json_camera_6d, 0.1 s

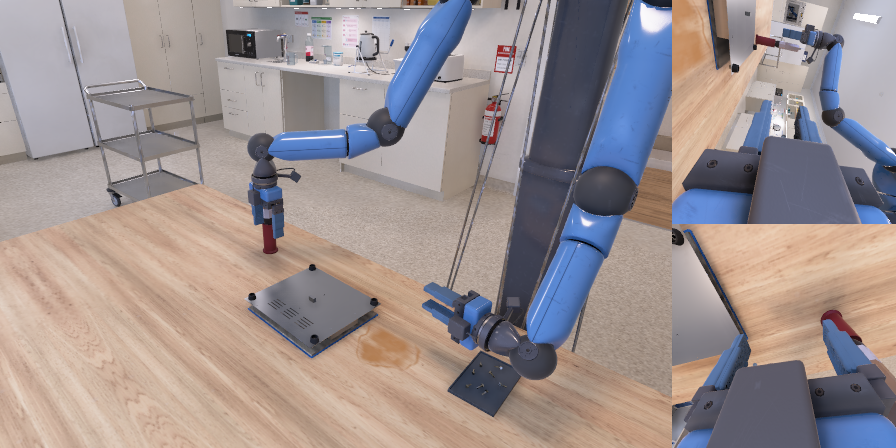R -187 7 1248, 0 90 44, -63 -34 70, 94. L 196 150 928, -63 -34 70, 0 -90 -44, 32. Base. Camera 694, 0 -90 -44
{"right": {"position": [-0.187, 0.007, 1.248], "rotation": [-0.780, 0.277, -0.562, -0.626, -0.342, 0.700], "gripper": 0.094}, "left": {"position": [0.196, 0.150, 0.928], "rotation": [-0.779, 0.281, -0.560, -0.004, -0.896, -0.443], "gripper": 0.032}, "base": [0.000, 0.000, 0.000]}

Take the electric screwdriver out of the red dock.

{"right": {"position": [-0.222, -0.024, 1.256], "rotation": [-0.780, 0.277, -0.562, -0.626, -0.345, 0.699], "gripper": 0.094}, "left": {"position": [0.196, 0.150, 0.928], "rotation": [-0.780, 0.280, -0.560, -0.003, -0.896, -0.444], "gripper": 0.032}, "base": [0.000, 0.000, 0.000]}
